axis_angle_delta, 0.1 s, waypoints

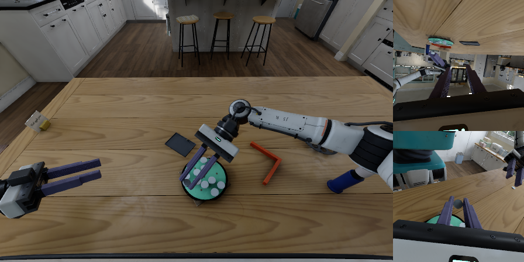R 320 25 106, -62 61 -50, 64 76 13, 26. L 342 291 140, 44 -87 -22, 83 49 -28, 42. Base. Head 0 50. Camera 147 0 543, 64 0 -77, 0 -100 0

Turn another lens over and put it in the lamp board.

right position: -0.5 -2.0 -1.5; rotation: -0.74 -0.60 0.31 10.6; gripper: 2.4
left position: 0.1 1.7 -0.5; rotation: 0.75 -0.66 0.05 11.2
base: 0.0 0.0 -0.1
